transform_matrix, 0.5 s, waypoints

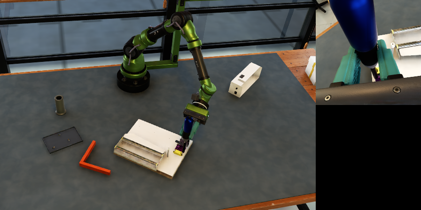R 511 120 132, 70 -58 -42, -64 -77 0, 30. Camera 1477 -307 1243, -70 21 -68, 23 97 7
matrix: 0.325 -0.636 0.700 0.511 -0.268 -0.772 -0.577 0.120 0.907 0.000 -0.421 0.132; gripper: 0.030

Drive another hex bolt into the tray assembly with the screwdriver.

matrix: 0.329 -0.636 0.699 0.511 -0.273 -0.772 -0.574 0.120 0.904 -0.002 -0.427 0.129; gripper: 0.020
